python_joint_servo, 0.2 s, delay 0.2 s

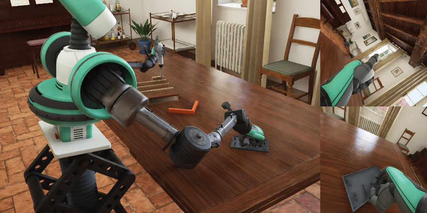R joints 48 47 -52 86 39 -49 54, 617 -247 10, 7 24 -97, 98 -21 2, 2, tips 17 35 106, 18 60 108, 6 43 75, -10 40 67, -21 39 60. L joints 60 50 -57 50 111 38 53, 732 550 264, 95 -16 25, -14 -98 -11, 0, tips 69 -94 79, 21 -36 78, 5 -29 67, -11 -27 64, -27 -33 69. Torso joints 232. Base. Camera -230 -1033 706, 44 79 -41, 86 -50 -4
right.servo_j([0.839, 0.827, -0.916, 1.499, 0.685, -0.854, 0.938])
right.gripper.move(0.002)
right.move_thumb(0.017, 0.035, 0.106)
right.move_index(0.018, 0.060, 0.108)
right.move_middle(0.006, 0.043, 0.075)
right.move_ring(-0.010, 0.040, 0.067)
right.move_little(-0.021, 0.039, 0.060)
left.servo_j([1.043, 0.871, -0.995, 0.876, 1.939, 0.656, 0.921])
left.gripper.move(0.000)
left.move_thumb(0.069, -0.094, 0.079)
left.move_index(0.021, -0.036, 0.078)
left.move_middle(0.005, -0.029, 0.067)
left.move_ring(-0.011, -0.027, 0.064)
left.move_little(-0.027, -0.033, 0.069)
torso.move(0.232)
base.move(0.000, 0.000, 0.000)

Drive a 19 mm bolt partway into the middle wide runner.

right.servo_j([0.847, 0.807, -0.920, 1.460, 0.688, -0.840, 0.920])
right.move_thumb(0.018, 0.034, 0.107)
right.move_index(0.018, 0.059, 0.108)
right.move_middle(0.006, 0.044, 0.074)
right.move_ring(-0.010, 0.041, 0.066)
right.move_little(-0.021, 0.038, 0.060)
left.servo_j([1.040, 0.861, -1.003, 0.856, 1.920, 0.660, 0.951])
left.move_thumb(0.064, -0.095, 0.080)
left.move_index(0.022, -0.037, 0.073)
left.move_middle(0.005, -0.031, 0.060)
left.move_ring(-0.011, -0.030, 0.059)
left.move_little(-0.027, -0.033, 0.065)
